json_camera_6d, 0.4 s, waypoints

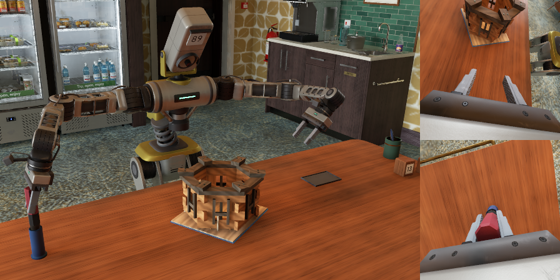R -536 199 1345, -27 95 18, -52 -30 80, 30. L 363 -8 1787, -63 78 2, -48 -41 77, 60. Base. Camera 827, 1 -94 -34
{"right": {"position": [-0.536, 0.199, 1.345], "rotation": [-0.811, -0.121, -0.573, -0.521, -0.296, 0.800], "gripper": 0.030}, "left": {"position": [0.363, -0.008, 1.787], "rotation": [-0.607, -0.479, -0.634, -0.484, -0.410, 0.773], "gripper": 0.060}, "base": [0.000, 0.000, 0.000]}

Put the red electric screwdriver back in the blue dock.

{"right": {"position": [-0.536, 0.198, 1.345], "rotation": [-0.805, -0.117, -0.582, -0.531, -0.295, 0.794], "gripper": 0.000}, "left": {"position": [0.363, -0.008, 1.787], "rotation": [-0.608, -0.477, -0.635, -0.485, -0.410, 0.772], "gripper": 0.060}, "base": [0.000, 0.000, 0.000]}
